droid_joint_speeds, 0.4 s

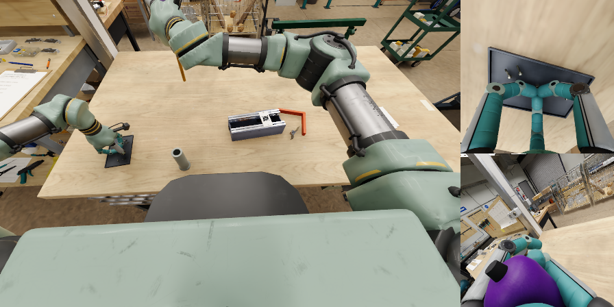R joints 89 5 -85 94 24 -70 -104, 652 177 394, 87 50 -3, 20 -40 -89, 9, tips 0 0 136, -14 -8 56, 18 -12 84. L joints 67 68 -84 94 -126 89 -125, 447 455 1, 0 0 -100, -58 -82 0, 1, tips 0 8 131, 7 -4 131, -7 -4 131. Torso joints 316. Base. Camera 92 -1 573, 49 -3 -87, -5 -100 0

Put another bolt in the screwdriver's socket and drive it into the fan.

[0.00, 0.00, 0.00, 0.00, 0.00, 0.00, 0.00, 1.00, 0.000, 0.000, 0.000, 0.003, 0.001, 0.003, 0.000, 0.000, 0.000, 0.00, 0.00, 0.00, 0.00, 0.00, 0.00, 0.00, 1.00, 0.000, 0.000, 0.000, 0.000, 0.000, 0.003, 0.000, 0.000, 0.000, 0.000, 0.000, 0.000, 0.000]
